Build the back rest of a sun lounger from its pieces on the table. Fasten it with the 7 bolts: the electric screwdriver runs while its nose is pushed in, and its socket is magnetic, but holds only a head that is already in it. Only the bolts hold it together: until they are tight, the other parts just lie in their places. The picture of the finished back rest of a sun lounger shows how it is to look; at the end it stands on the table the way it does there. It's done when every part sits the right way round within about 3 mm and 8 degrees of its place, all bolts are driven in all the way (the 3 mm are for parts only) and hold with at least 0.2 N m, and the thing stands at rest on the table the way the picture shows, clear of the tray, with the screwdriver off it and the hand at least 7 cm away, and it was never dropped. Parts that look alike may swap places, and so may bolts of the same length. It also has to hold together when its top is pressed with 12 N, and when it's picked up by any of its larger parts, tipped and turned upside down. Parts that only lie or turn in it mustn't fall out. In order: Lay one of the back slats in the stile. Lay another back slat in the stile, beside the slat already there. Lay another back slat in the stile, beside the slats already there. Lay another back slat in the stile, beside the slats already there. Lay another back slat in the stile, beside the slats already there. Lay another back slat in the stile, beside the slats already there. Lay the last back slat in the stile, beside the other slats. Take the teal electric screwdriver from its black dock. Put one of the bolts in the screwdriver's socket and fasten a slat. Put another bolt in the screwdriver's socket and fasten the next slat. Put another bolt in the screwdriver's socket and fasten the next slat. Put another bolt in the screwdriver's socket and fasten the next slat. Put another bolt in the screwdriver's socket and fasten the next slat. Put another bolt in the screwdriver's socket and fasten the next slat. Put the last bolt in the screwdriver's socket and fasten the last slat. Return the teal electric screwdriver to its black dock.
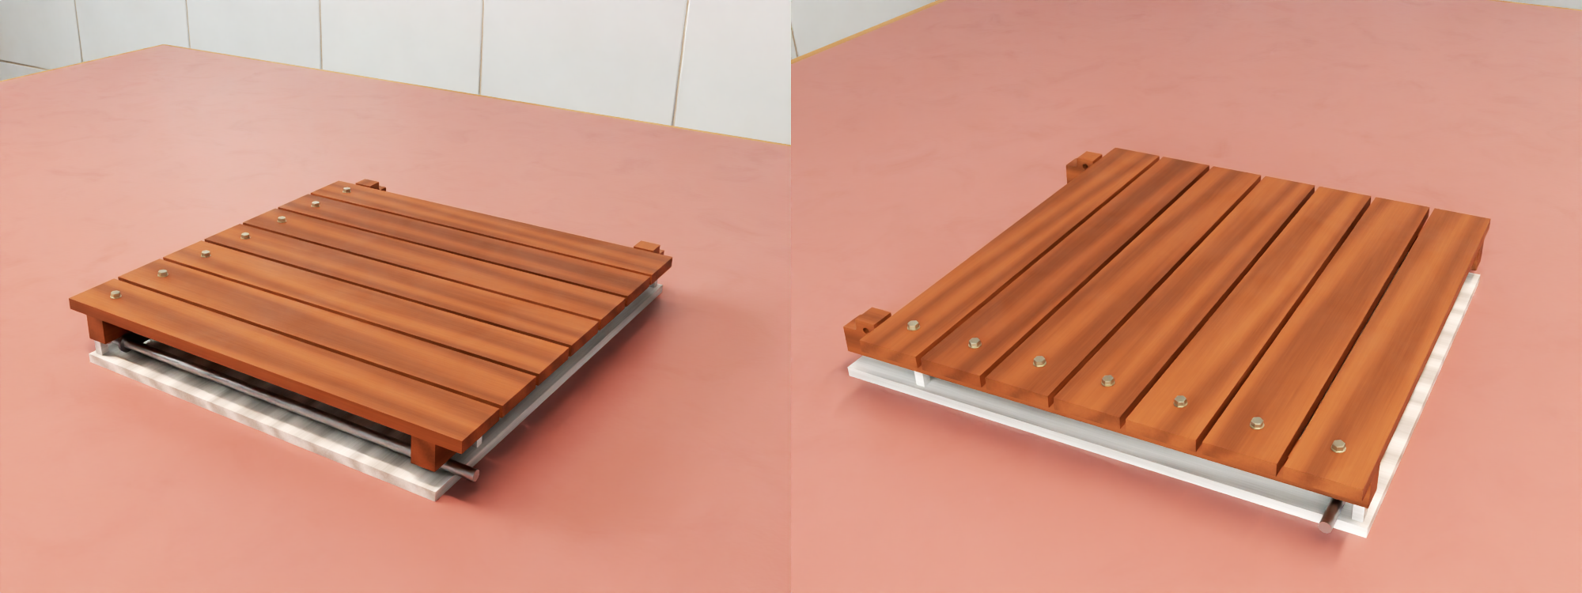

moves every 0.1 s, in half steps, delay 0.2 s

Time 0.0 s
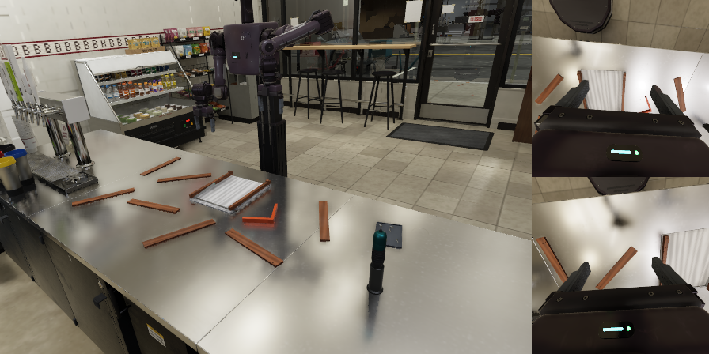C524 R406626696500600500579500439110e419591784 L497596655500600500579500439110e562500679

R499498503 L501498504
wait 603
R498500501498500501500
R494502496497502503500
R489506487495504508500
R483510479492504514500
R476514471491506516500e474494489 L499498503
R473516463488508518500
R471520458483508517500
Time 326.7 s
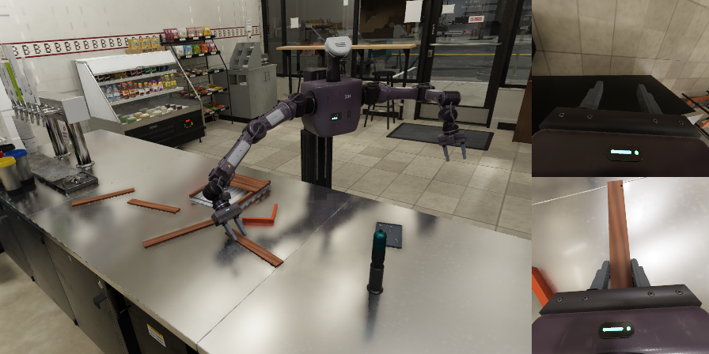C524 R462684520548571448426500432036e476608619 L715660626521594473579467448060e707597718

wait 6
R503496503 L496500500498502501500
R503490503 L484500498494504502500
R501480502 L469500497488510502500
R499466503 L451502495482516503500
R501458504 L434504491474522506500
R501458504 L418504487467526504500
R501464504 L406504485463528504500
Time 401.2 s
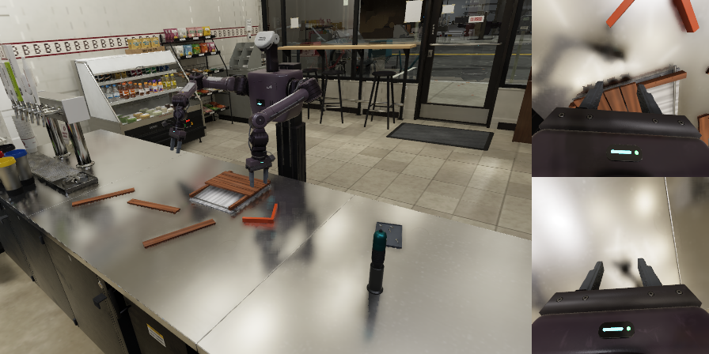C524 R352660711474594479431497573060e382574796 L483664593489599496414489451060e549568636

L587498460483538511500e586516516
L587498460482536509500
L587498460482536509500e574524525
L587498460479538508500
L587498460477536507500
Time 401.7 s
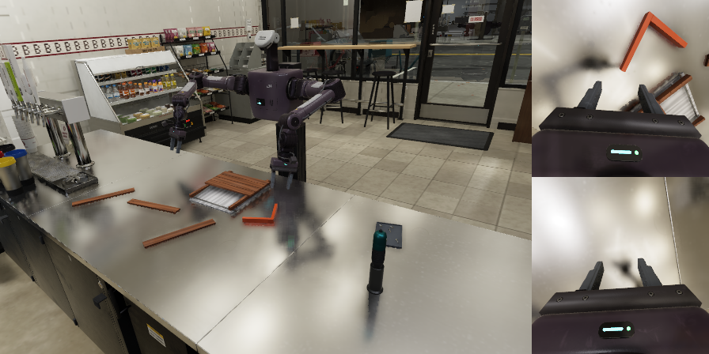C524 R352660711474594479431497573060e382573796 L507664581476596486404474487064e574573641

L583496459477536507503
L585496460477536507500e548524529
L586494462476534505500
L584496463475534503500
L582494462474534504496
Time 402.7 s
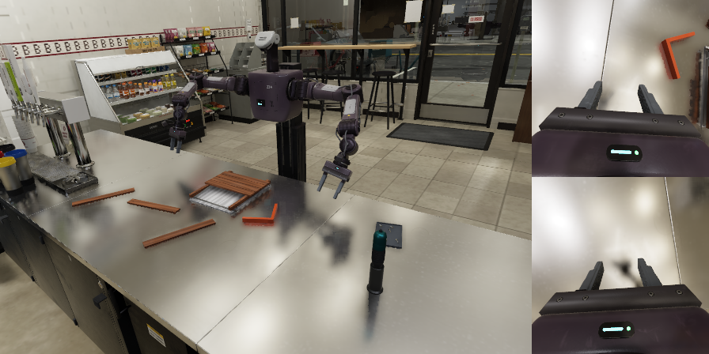C524 R353660711474594479431497573060e382574796 L555662557452581466423480560063e595582654

L578494463471526498500
L565494468474522499500
L549494477478516500500
L534496487485510499500
L519496495491506499500
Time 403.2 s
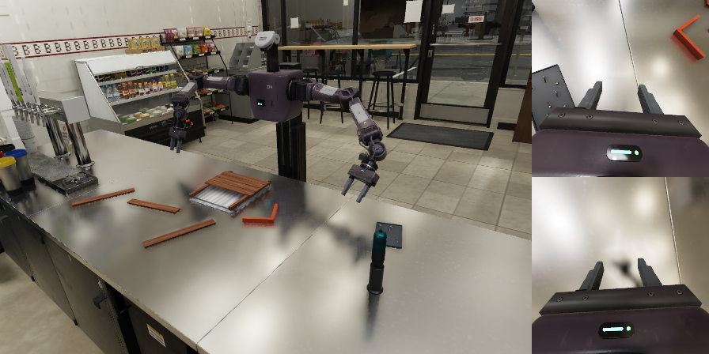C524 R353660711474594479431497573060e382574796 L575662547443572459440498580063e591585650

hold
hold
hold
hold
hold
hold
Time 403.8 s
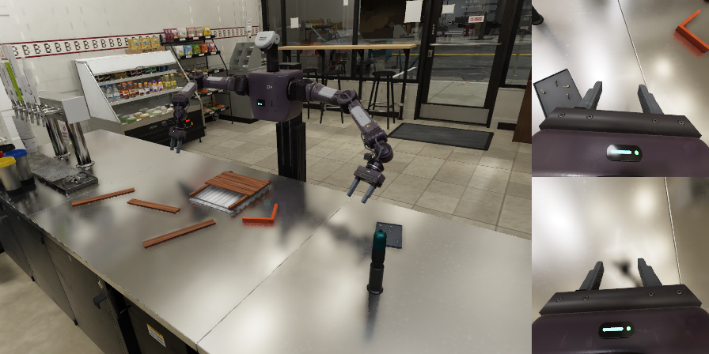C524 R353660711474594479431497573060e382574796 L577662546443571459442500581063e590587650

hold
B500500498
B500500492
B500501484
B499502474
B499502465
B499502457
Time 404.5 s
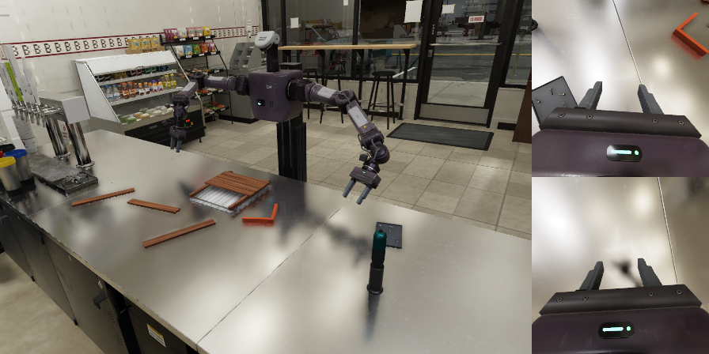C524 R351660718473594480435497576060e385574802 L567662543441571461445500584063e585587646

B498503450
B498503443
B498503437
B498504431
B498505427
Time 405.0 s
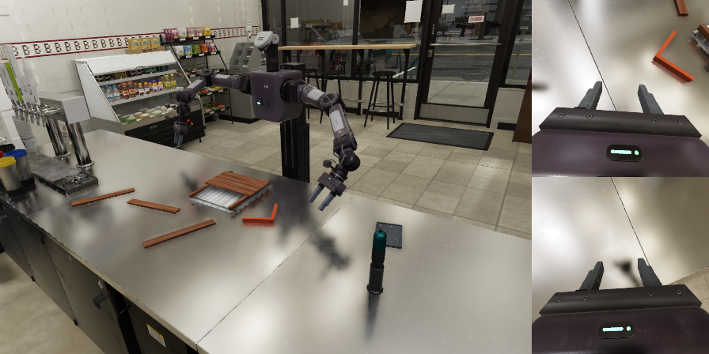C524 R348660755469594487454497589060e398574826 L518662535433571476466500594063e563587633

B498504424
B498504423
B498505421
B498505421
B498504422
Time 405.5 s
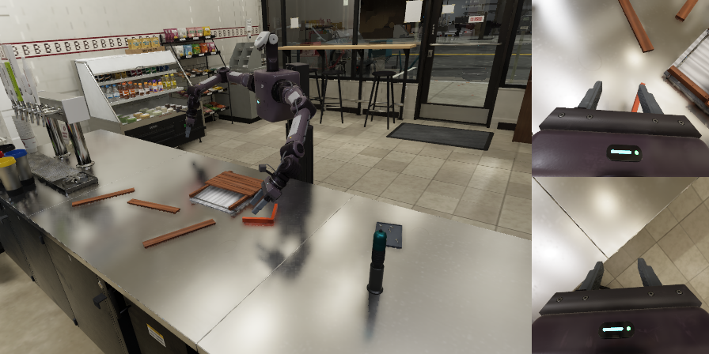C524 R356660798467594496479497598060e426574855 L461662540429571495492500600063e527587622

B498504425
B498504427
B498504432
B498503437
B499503443
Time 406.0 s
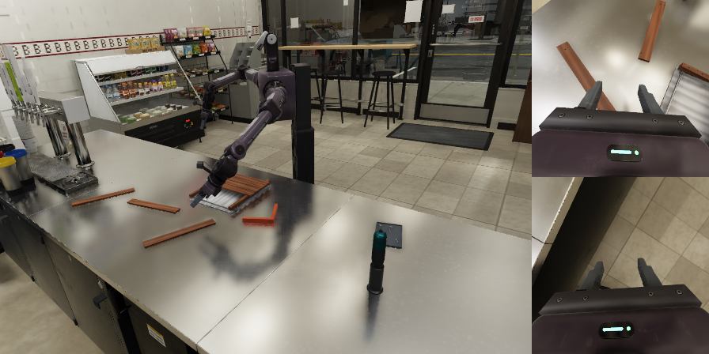C524 R379660842467594506510497599060e459574874 L399662565431571517524500597063e490587622

B499503450
B499503458
B499502466
B499501475
B499501484
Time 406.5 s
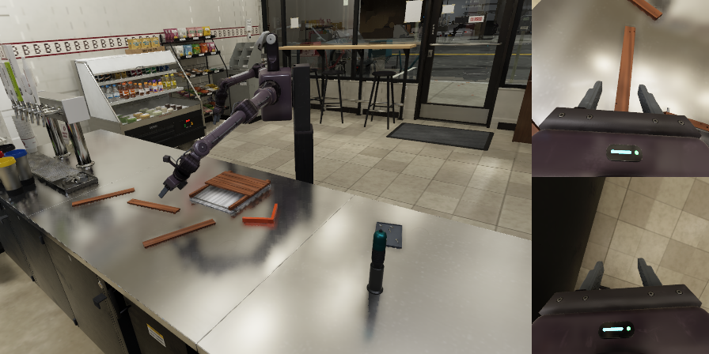C524 R396660863469594512527497596060e483574881 L370662586435571528539500592063e467587628

B500500492
hold
hold
hold
hold
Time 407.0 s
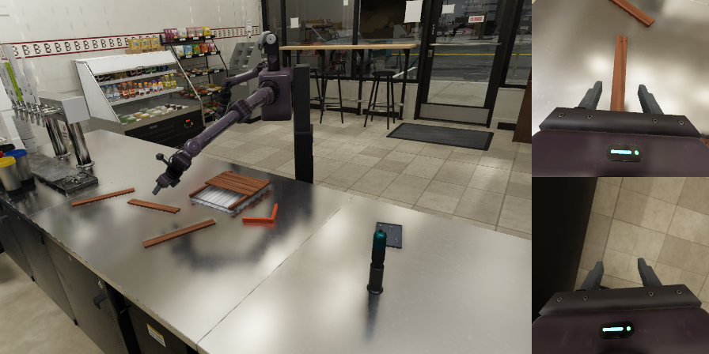C524 R399660866469594512529497596060e487574882 L367662589436571529541500591063e463587629

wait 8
R503502501 L503498503
R503512501e495510498 L503508503
R503526501e495528498 L503524501
R501538502e496542500 L503538501
R501542502e496544500 L501540502e494544502
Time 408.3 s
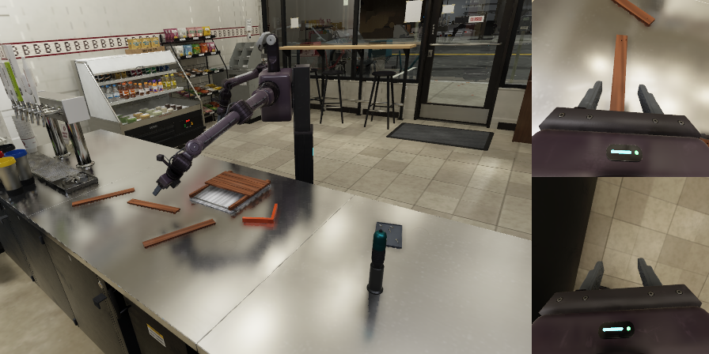C524 R399663865469594512529497596060e487577882 L367665589436571529541500591063e463590629

R503540501e496540500 L501536504e496542501
R503526501 L503524503
L503506501
hold
hold
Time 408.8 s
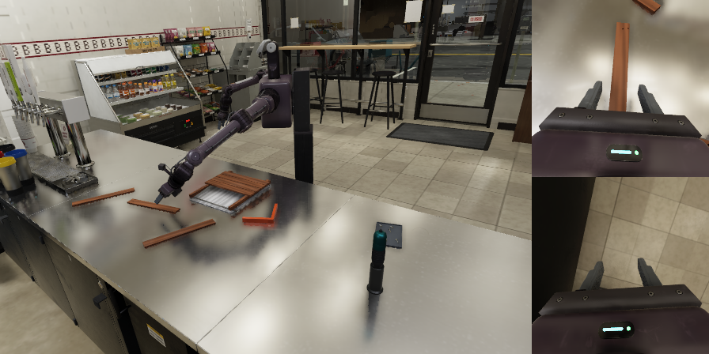C524 R399671865469594512529497596060e487585882 L367673589436571529541500591063e463598629

hold
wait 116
L503498501500500500503
L504504500
L505514502500500500495
L504520500
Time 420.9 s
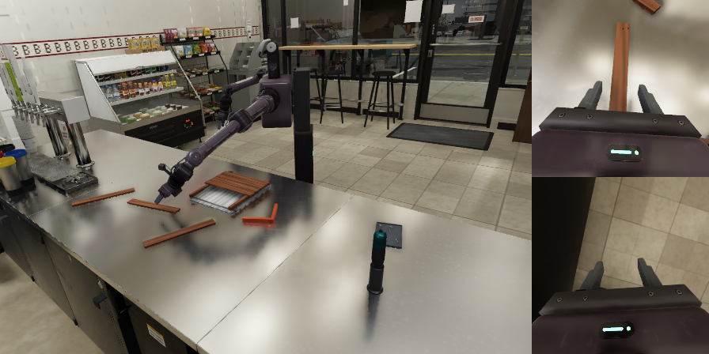C524 R399672865469594512529497596060e487585882 L367673589436571529541500591063e463599630

L504524500500500500488
L506528500
L506528500
L504522500499500503500
L503512501
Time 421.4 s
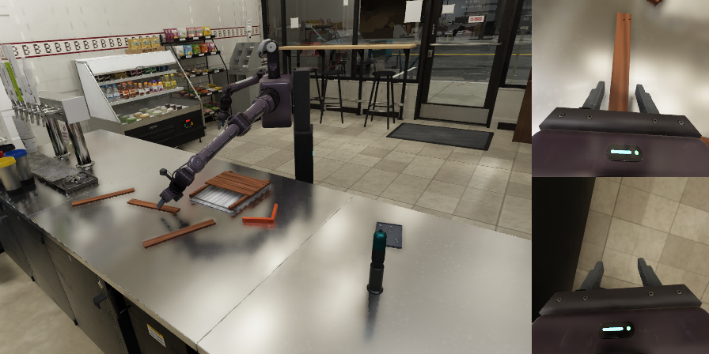C524 R399672865469594512529497596060e487585882 L368681588436571529542500591054e460605632

L503506503
L503502501
hold
hold
hold
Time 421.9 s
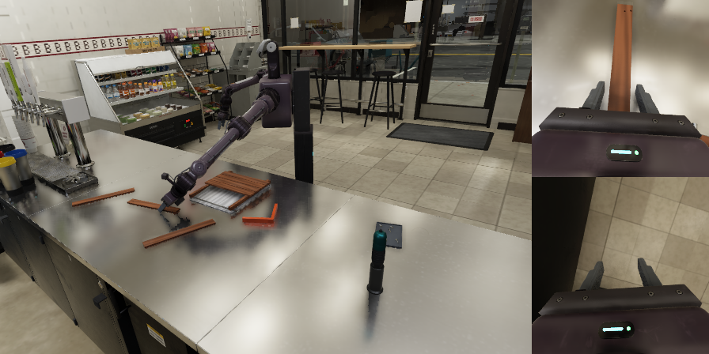C524 R399672865469594512529497596060e487585882 L368684588435570529542500591054e459607632

L501498504500498500460
L501498504500498500460
L501498504500500500460
hold
L503498501500500500460
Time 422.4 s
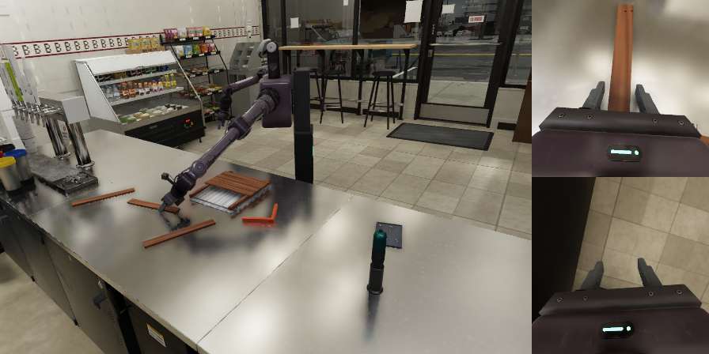C524 R399672865469594512529497596060e487585882 L368684588435570529541500591050e460607632

L503498501500500500490
L503498501500500500490
L501498502500500500490
hold
hold
hold
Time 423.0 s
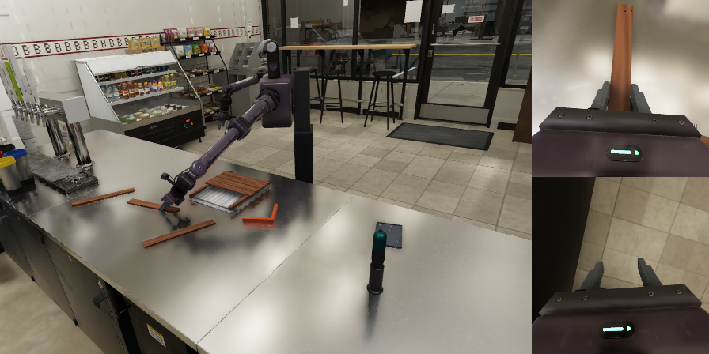C524 R399672865469594512529497596060e487585882 L368684588435570529541500591037e459607632

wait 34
R501498491494502502500 L503492501
R500496477488506502500 L503486501
R500496457478510504500 L501472504
R501494435467514509500 L502462506
R501492414456518508500 L504456516
R499490397447522508500 L505456530
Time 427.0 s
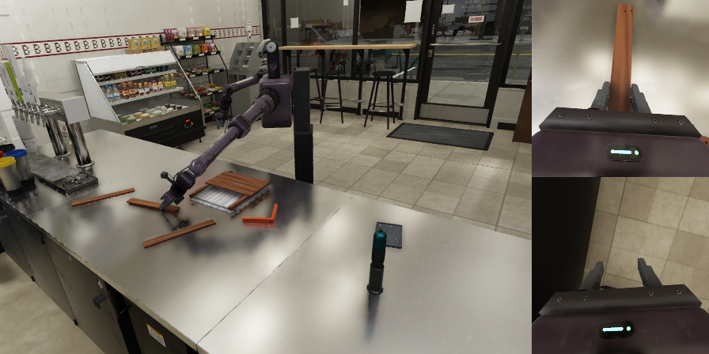C524 R398671858466594502534510593060e489586883 L367681588435571529541500591037e462602630

R499488391443522507500 L508466553
R499484387442522505504 L508478576
R499482387441520502500e504508500 L510486593
R498480389440520500500 L511490601
R496480390439518498497 L511490605
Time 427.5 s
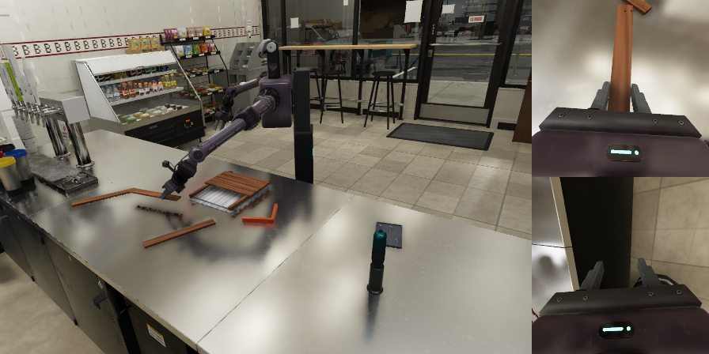C524 R397668828457583465550554568060e493590884 L369673602435571529541500591037e477594625

R497484394438516496500 L509490606
R498484402444512494500 L509490606
R499486415451510495500 L510492603
R501488435462508495500 L510494603
R503490458475504497500e481506495 L510494603e509508501
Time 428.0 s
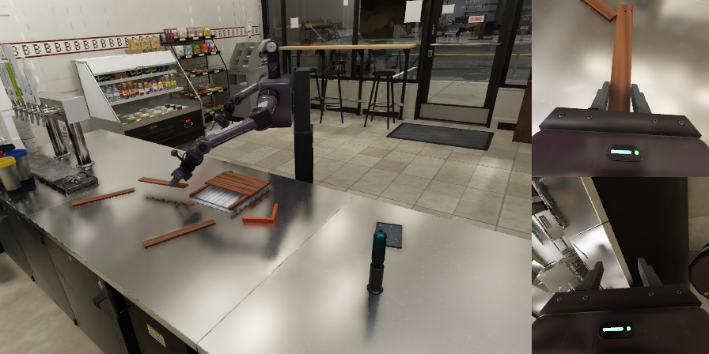C524 R395663800452556433559577522061e489595883 L372671631435571529541500591037e488595623

R503494480487502499500 L510492603
L510494603
R503500501 L513496605
L511494605
L510494603
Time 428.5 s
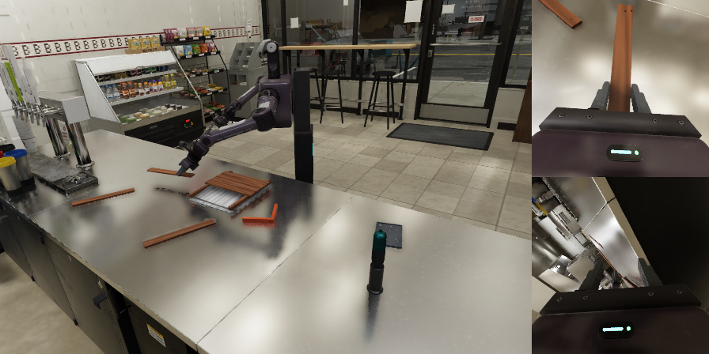C524 R395662791451546426562578507061e487596882 L374670659435571529541500591037e489596623

L510496603
L509496601
L510494599
L510494593
L510496580e441488514
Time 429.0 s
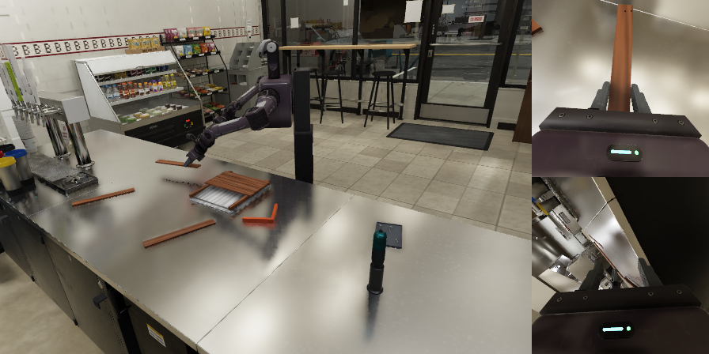C524 R395662792451546426562578507061e487596882 L377669690435570529541500591037e478594625

L509496561
L505496541
L505498519
L502496506
hold
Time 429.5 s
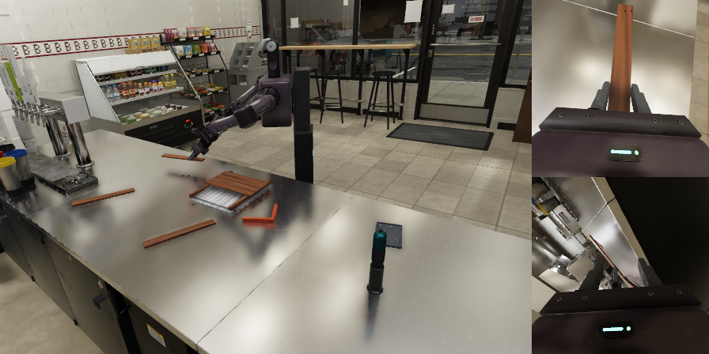C524 R395662792451546426562578507061e486595882 L379668705435570529541500591037e468593627

hold
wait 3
R502498499
R502488499 L502488499e494486502
R502472499 L502472499e494470502
R503458501e500466500 L503458501e494458502
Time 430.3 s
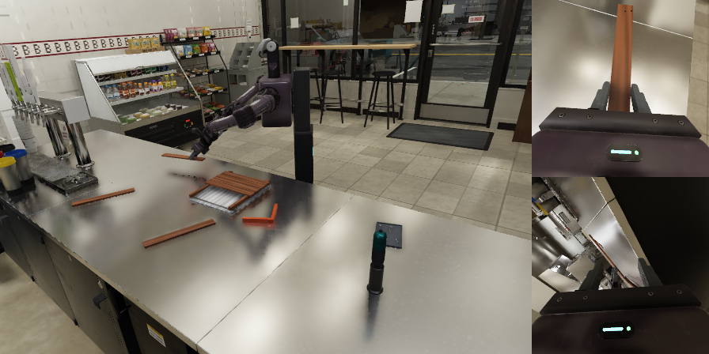C524 R395661792451546426562578507061e486594882 L379668705435571529541500591037e468592627

R503454501e497460499 L503454501e494454502
R503460501e496460500 L503458501e494458502
R500472500 L502472499e496472501
L502488499
L502496499
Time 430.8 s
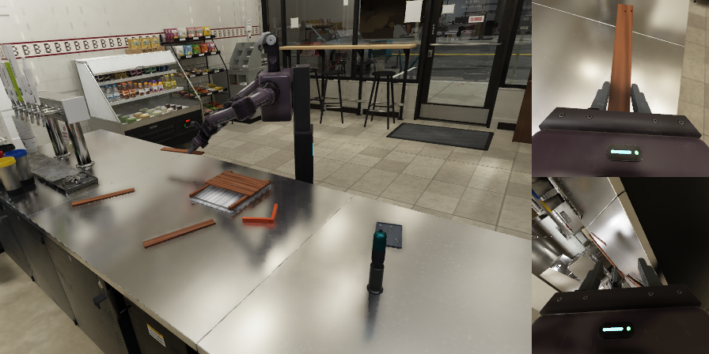C524 R396651792451546426562578507061e486584882 L379657705435570529541500591037e467581627

hold
hold
hold
hold
R503498501
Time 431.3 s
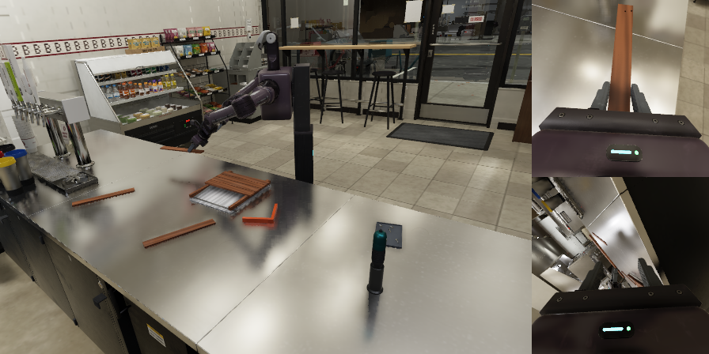C524 R395650792451546426562578507061e486584882 L379657705435570529541500591037e468581627

hold
B500500503
B500500511
B499501523
B498502536
B498502547
B498502555
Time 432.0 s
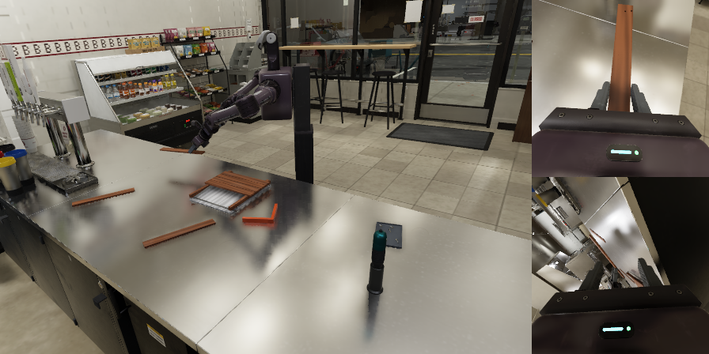C524 R393650783456545423561578511061e478584879 L382657696434571525535500594037e476581624

B497502562
B497502569
B497502573
B497503575
B497503574
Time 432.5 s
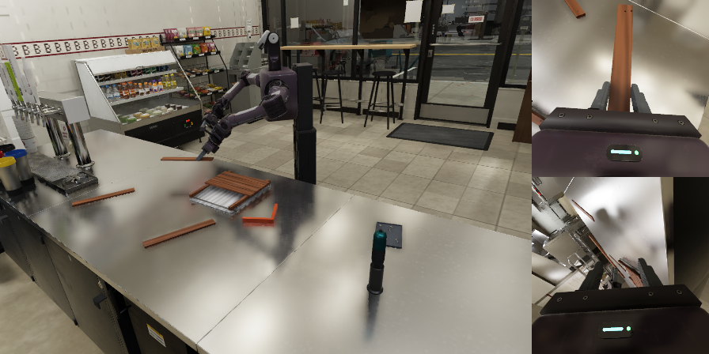C524 R391650750476546414556578526061e449584865 L402657663429570508511500599037e511581617

B497503572
B497502568
B497502561
B498502552
B498502544
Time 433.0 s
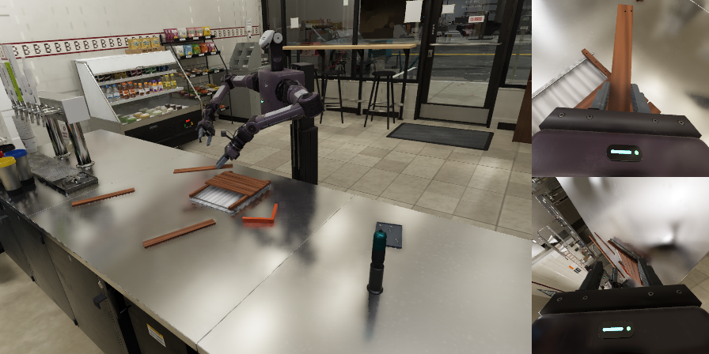C524 R398650715500546411547578540061e423584841 L431657634430570489484500599037e549581618

B499501533
B499500521
B500500509
B500501507
B500501515
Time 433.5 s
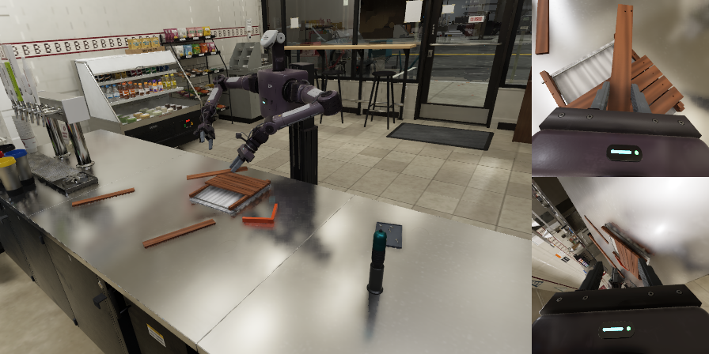C524 R403650702510546412543578545061e415584830 L446657624432570481473500596037e564581622

B500501528
B500502540
B500503550
B500504558
B500504565
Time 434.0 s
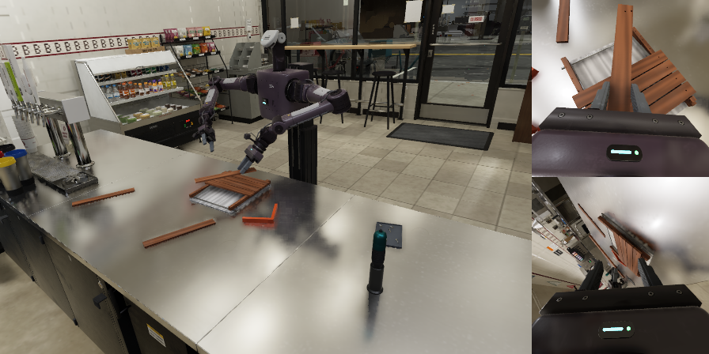C524 R410650687520545413537578550061e406584815 L462657615435570473461500592037e579581627

B500504571
B500504575
B500504575
B500504574
B500503570
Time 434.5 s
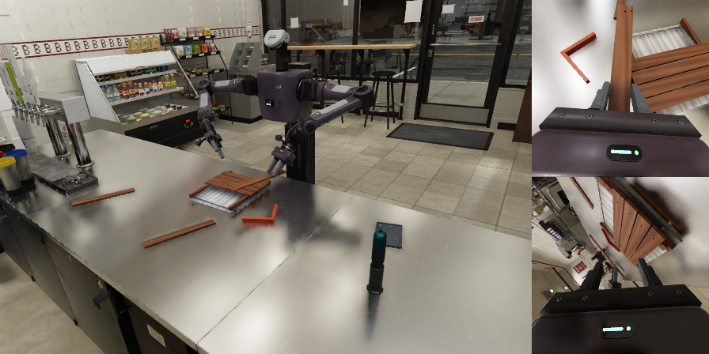C524 R432650657543546422522578558061e394584780 L502657602444570456438500578037e612581646

B500503565
B500503559
B500503549
B500502539
B500502528
